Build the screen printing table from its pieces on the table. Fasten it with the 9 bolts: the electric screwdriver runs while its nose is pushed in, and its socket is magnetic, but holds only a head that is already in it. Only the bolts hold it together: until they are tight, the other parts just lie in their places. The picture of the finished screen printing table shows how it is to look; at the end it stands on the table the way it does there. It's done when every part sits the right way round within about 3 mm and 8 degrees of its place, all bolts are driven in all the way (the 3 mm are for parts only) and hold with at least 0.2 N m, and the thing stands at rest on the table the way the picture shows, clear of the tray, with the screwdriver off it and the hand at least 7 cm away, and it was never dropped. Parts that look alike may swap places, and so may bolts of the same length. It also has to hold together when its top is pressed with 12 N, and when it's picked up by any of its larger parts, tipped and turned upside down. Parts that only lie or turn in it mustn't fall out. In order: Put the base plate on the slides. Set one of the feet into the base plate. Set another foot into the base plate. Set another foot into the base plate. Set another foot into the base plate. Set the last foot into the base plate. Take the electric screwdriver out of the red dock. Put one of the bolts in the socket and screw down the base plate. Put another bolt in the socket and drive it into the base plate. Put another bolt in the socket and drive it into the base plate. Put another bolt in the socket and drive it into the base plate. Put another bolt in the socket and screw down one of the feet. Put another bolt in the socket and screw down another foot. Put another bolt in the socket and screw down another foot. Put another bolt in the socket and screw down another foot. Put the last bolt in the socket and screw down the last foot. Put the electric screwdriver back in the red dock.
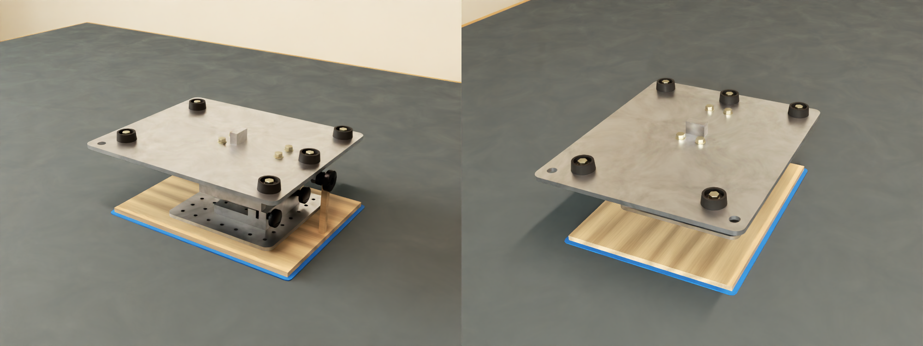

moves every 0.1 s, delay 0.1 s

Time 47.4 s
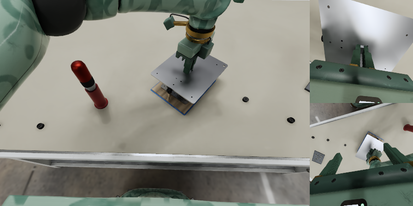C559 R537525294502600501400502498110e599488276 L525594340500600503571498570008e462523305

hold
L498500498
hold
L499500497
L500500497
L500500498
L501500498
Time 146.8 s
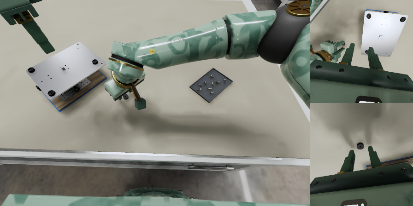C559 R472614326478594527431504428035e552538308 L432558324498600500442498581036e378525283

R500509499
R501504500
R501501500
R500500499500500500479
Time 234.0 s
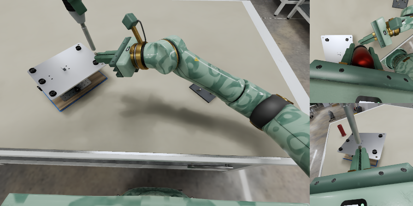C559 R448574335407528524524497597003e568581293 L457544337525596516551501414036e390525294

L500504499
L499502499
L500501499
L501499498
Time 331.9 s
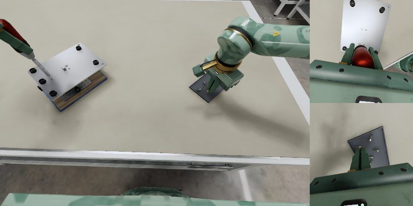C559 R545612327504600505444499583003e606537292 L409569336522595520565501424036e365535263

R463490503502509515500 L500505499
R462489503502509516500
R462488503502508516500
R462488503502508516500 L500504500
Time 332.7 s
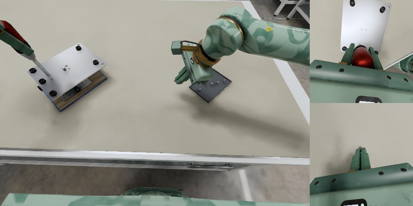C559 R510602330463592513473476593003e601547294 L409570336522595520565501424036e365535263

R463487503499508517500
R463487503499507517500
R463488502499507517500 L500504499
R463487502498507517500
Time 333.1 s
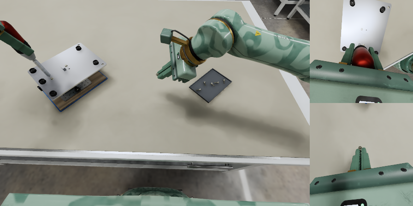C559 R493595332443580517490473596003e597555295 L409570336523595520565501424036e364535263

R463487503498506517500 L500504499
R463487503497506517500
R464487503497506517500 L500504500
R464487502497505517500
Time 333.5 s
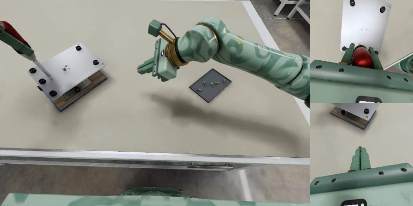C559 R477588333426565520506477597003e589564296 L409570336522595521565501424036e364535263

R464487502496505517500 L500504499
R464486502496505517500
R465486502496504517500 L500504499
R467487502496503516500
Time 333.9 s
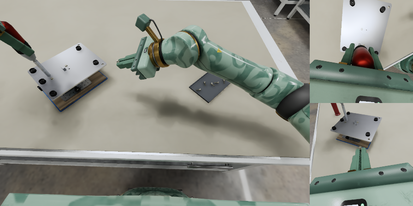C559 R461581334414546522518486597003e579573295 L409570336522595520565501424036e364535263

R473490502497503513500
R481493501498502510500 L500504499
R489496500499501506500
L500504500
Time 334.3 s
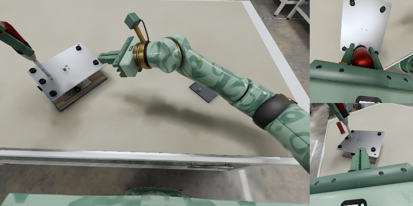C559 R449575335407529524524496597003e569581293 L409570336523595520565501424036e365535263

hold
L500504499
L500504499
hold
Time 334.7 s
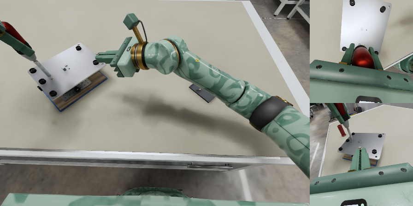C559 R448574335407527524524496597003e568581293 L409571336522595520565501424036e364535263

hold
hold
hold
hold
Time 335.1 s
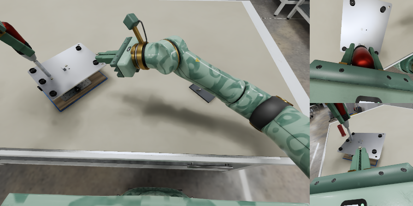C559 R448574335407528524524496597003e568581293 L409571336522595520565501424036e364535263

hold
hold
L500502499
L500501499
L500498499
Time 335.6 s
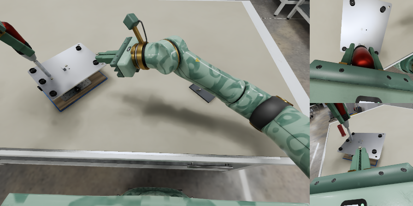C559 R448574335407528524524496597003e568581293 L409570336522595520565501424036e364535263

L500496499
L500497499
hold
hold
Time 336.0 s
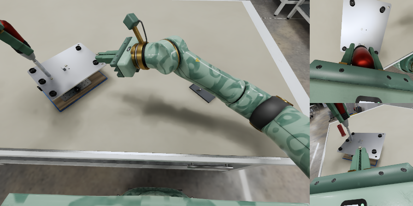C559 R448574335407528524524496597003e568581292 L409570336523595520565500424036e365535263

hold
Re496506496 L500497499e503520507
hold
hold
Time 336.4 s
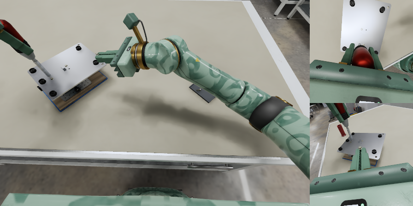C559 R448574335407528524524496597003e568582292 L409569336522595520565501424036e365538264

hold
hold
hold
hold
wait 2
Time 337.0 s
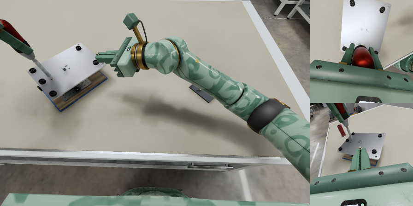C559 R448574335407528524524496597003e567583291 L409569336523595520565500424036e366540264

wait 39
L500496499
L500492499
L501486499
L507480498
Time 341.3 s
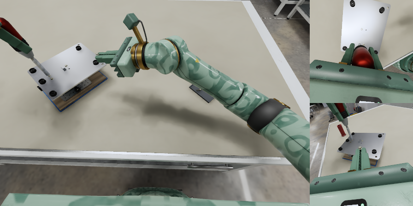C559 R448574335407528524524496597003e567583291 L409567336522595520565501424036e366539265

L517476498500501500500
L531475500500503500500
L540476501500504500500
L543476501500505500500
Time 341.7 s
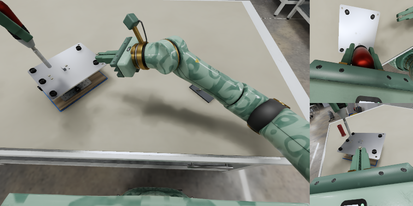C559 R448574335407528524524496597003e567583292 L419558336523595519563500422036e368536270

L543475501500505500500
L543475501500504500500
L542476501500504500500
L542476500500505500500
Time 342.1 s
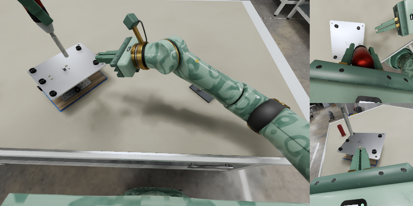C559 R448574335407528524524496597003e567583291 L437548337524596517557500418036e377530283

L540478499500505499500
L536481499501504499500
L529486499
L518495499500502500500
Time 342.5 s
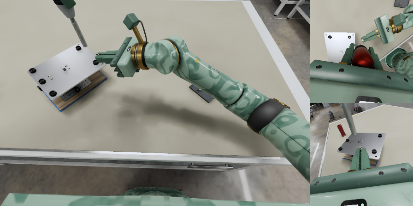C559 R448574335407528524524496597003e567583291 L454540337525596516552500415036e387522292

L509502499
hold
hold
hold
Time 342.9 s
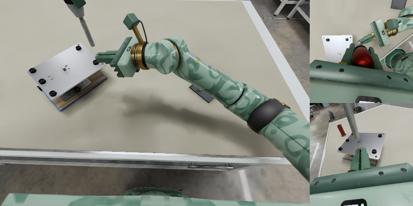C559 R448574335407528524524496597003e567583291 L458540337525596515551500414036e391521294

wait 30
L500499499
L501506499
L501513498
L501513498
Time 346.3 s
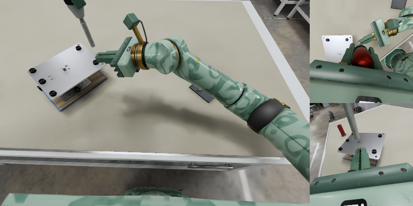C559 R448574335407528524524496597003e567583292 L458541337525596515551500414036e391522294

L500508499
L500504499
L499502499
L500501499
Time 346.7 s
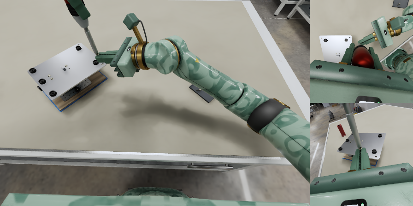C559 R448574335407528524524496597003e567583291 L458546337525596515551500414036e390525294

L501500498
L502499498501500500500
L501499500
R500498500
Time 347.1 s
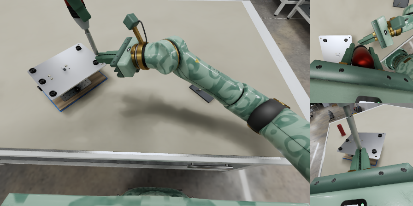C559 R448575335407528524524496597003e567583291 L458547336525596516551501414036e389526294

L499500500500499500500
R500498499 L499500499500493500500
L499500499500486500500
L499499499500482500500
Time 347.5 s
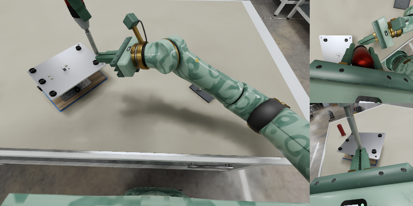C559 R448575335407528524524496597003e567583292 L458547337525595517555501416036e389525294

L499499500500481500500
L499500500500481500500
L499500500500481500500
L499498500500482500500
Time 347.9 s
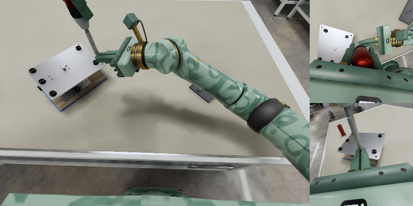C559 R448574335407528524524496597003e567583292 L457547338519595523576501435036e389522293

L499498500500482500500
L499498499500482500500
L499498499500481500500
L499498499500481500500
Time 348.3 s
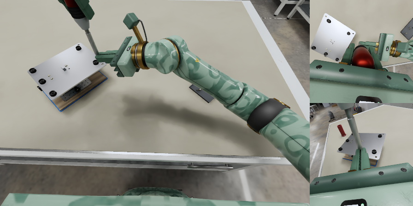C559 R448574335407528524524496597002e567583292 L457547339512595528591500458036e389518292

L499498499500482500500
L498498499500482500500
L498498499500482500500
L498498499500481500500
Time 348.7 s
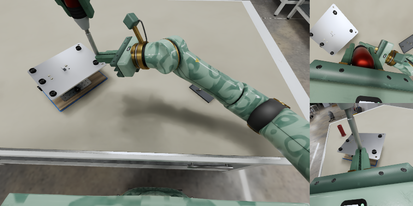C559 R448574335407527524524496597003e567583291 L456547339504595530599500485036e391513291

L499498499500482500500
L500498499500492501500
L500499499500503501500
L500499499500507500500
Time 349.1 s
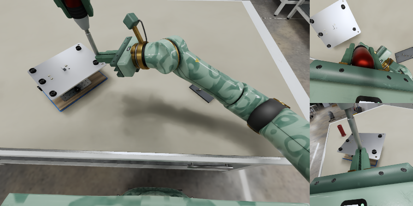C559 R448574335407527524524496597003e567583292 L455547339498595530600500507036e393509291

L500499499500508500500
hold
L500498499
hold
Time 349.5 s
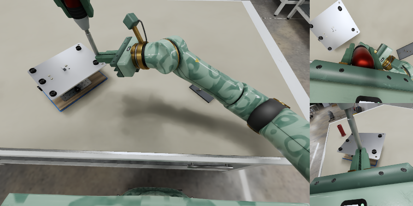C559 R448574335407528524524496597003e567583292 L455547339501595530600500498036e392511291

L500498499
hold
hold
Le501472487
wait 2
